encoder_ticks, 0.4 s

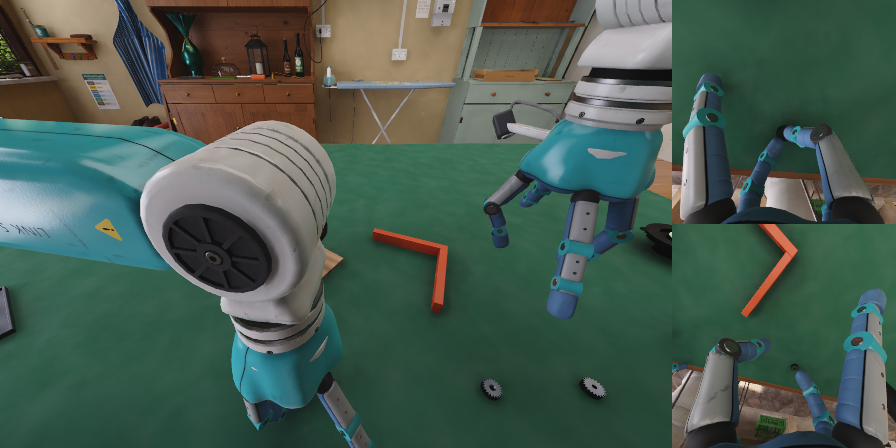R joints 85 65 -95 128 -97 68 20, 349 -230 123, 0 0 -100, -50 -86 1, 43, tips 0 -28 123, 92 0 112, 0 28 123, -96 0 108. L joints 60 20 -83 113 -122 90 61, 267 27 17, 0 0 -100, 74 -67 0, 5, tips 0 9 121, 83 0 118, 0 -9 121, -85 0 117. Torso joints 441. Base. Head -3 35. Camera 165 -5 291, 82 -5 -58, -6 -100 0
3013,2785,962,3501,946,2818,2281,43,0,-28,123,92,0,112,0,28,123,-96,0,108,2726,2275,1108,3331,656,3067,2747,5,0,9,121,83,0,118,0,-9,121,-85,0,117,441,0,0,2048,2010,2447

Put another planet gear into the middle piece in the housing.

3014,2785,962,3501,946,2818,2281,43,0,-28,123,96,0,109,0,28,123,-96,0,109,2738,2274,1122,3344,673,3083,2756,0,0,0,116,77,0,121,0,5,112,-81,0,120,441,0,0,2048,2011,2447
